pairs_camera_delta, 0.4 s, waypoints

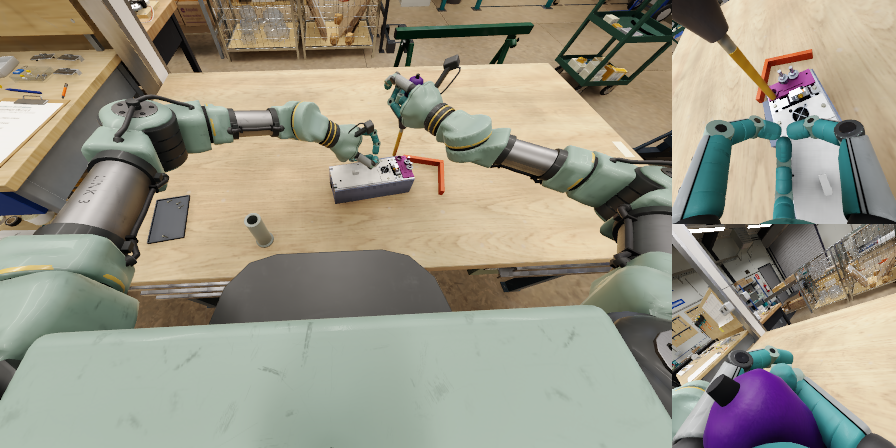R 121 -334 535, -58 -71 40, 38 20 90, 11, tips 0 3 136, -14 -8 57, 19 -12 85. L 112 -191 637, 80 15 58, 24 81 -54, 8, tips 0 12 133, 10 -6 133, -10 -6 133. Base. Camera 564, 0 -49 -87

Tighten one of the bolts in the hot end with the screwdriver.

R: position x=+16 y=+51 z=-24 rotation rx=+0.1 ry=+1.3 rz=+2.3 grip=-11 thumb thumb_x=+0 thumb_y=+2 thumb_z=-1 index index_x=+27 index_y=+20 index_z=-36 middle middle_x=-40 middle_y=+15 middle_z=-64 | L: position x=+0 y=+1 z=+0 grip=+1 thumb thumb_x=+0 thumb_y=+0 thumb_z=+0 index index_x=-1 index_y=+1 index_z=+0 middle middle_x=+1 middle_y=+1 middle_z=+0 | base forward=+0 left=-1 turn_left=+0.0
